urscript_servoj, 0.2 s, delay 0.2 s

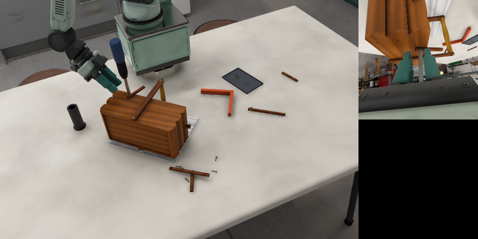R joints 48 35 -12 126 60 55 -161, 297 -242 199, 43 50 -75, -76 64 -1, 24. Camera 1240 -337 920, -67 22 -70, 39 92 -8
servoj([0.8352, 0.6137, -0.2109, 2.2014, 1.0517, 0.9659, -2.8029])
rq_move(189)

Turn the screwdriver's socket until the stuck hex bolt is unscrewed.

servoj([0.8265, 0.6424, -0.1823, 2.2133, 1.1013, 0.9335, -2.8320])
